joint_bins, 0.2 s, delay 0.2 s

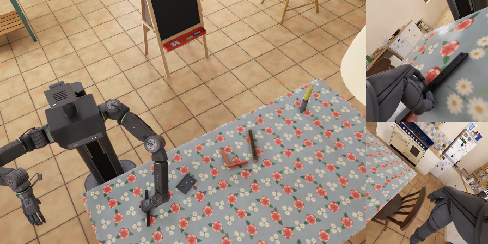R joints 126 63 -99 111 -94 81 -131, 505 -261 1196, 0 0 -100, 100 0 0, 81, tips 13 -10 103, 18 89 104, 3 89 105, -11 90 102, -24 88 86. L joints 78 30 -125 58 -27 58 63, 506 177 760, -2 -4 -100, 38 93 -5, 7, tips 15 -25 90, 15 -51 92, 6 -37 55, -8 -35 49, -18 -34 44. Torso joints 731. Base. Camera 1277 179 2513, -57 20 -80, 42 91 -6

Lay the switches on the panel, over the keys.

128 128 128 128 128 128 128 255 128 128 128 128 128 128 128 128 128 128 128 128 128 128 128 128 128 128 128 128 128 128 10 128 128 128 128 128 128 128 128 128 128 128 128 128 128 128 128 128 128 128
